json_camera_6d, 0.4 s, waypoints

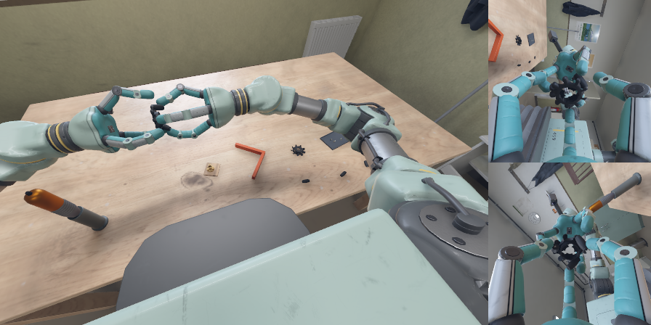R -169 -98 379, -94 27 -20, 30 94 -14, 59, tips 0 -37 146, 32 19 146, -33 19 146. L -190 -93 373, 95 -27 19, -19 -92 -34, 83, tips 0 49 146, 43 -25 147, -43 -25 146. Base. Camera 1331, 0 -57 -82
{"right": {"position": [-0.169, -0.098, 0.379], "rotation": [-0.147, 0.191, 0.971, 0.299, 0.944, -0.140], "gripper": 0.059, "thumb": [0.000, -0.037, 0.146], "index": [0.032, 0.019, 0.146], "middle": [-0.033, 0.019, 0.146]}, "left": {"position": [-0.190, -0.093, 0.373], "rotation": [-0.262, -0.281, 0.923, -0.192, -0.922, -0.336], "gripper": 0.083, "thumb": [0.000, 0.049, 0.146], "index": [0.043, -0.025, 0.147], "middle": [-0.043, -0.025, 0.146]}, "base": [0.000, 0.000, 0.000]}

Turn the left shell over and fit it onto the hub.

{"right": {"position": [-0.168, -0.096, 0.385], "rotation": [-0.119, 0.164, 0.979, 0.313, 0.942, -0.119], "gripper": 0.044, "thumb": [0.000, -0.026, 0.144], "index": [0.020, 0.012, 0.143], "middle": [-0.020, 0.010, 0.143]}, "left": {"position": [-0.227, -0.081, 0.367], "rotation": [-0.273, -0.280, 0.920, -0.178, -0.926, -0.334], "gripper": 0.084, "thumb": [0.000, 0.049, 0.146], "index": [0.044, -0.025, 0.147], "middle": [-0.044, -0.024, 0.146]}, "base": [0.000, 0.000, 0.000]}
